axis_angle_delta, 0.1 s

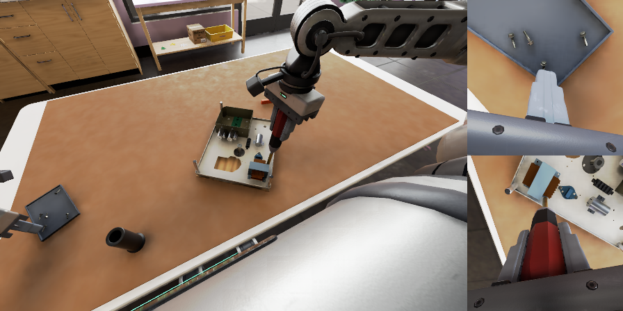R 318 -256 960, 0 2 -100, 100 9 0, 31. L 414 405 794, 0 0 -100, -62 -78 0, 0. Base. Head -25 54. Camera 106 -31 1251, 53 -25 -81, -42 -91 0

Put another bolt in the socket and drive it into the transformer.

right position: 0.2 0.2 -0.3; gripper: 0.0
left position: 0.7 0.0 -0.6
base: 0.0 0.0 0.0
head: 0.1 0.0
